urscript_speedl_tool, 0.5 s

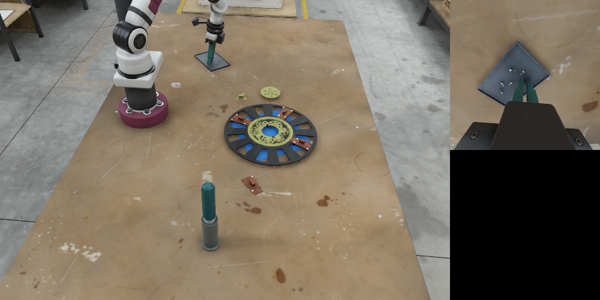R -61 783 1365, -15 99 6, -35 0 -94, 6. Camera 1563, 0 69 72, 100 0 0

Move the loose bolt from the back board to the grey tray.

speedl(in_tool([0.000, 0.000, 0.000, 0.00, 0.00, 0.00]), a=5)
rq_move(214)
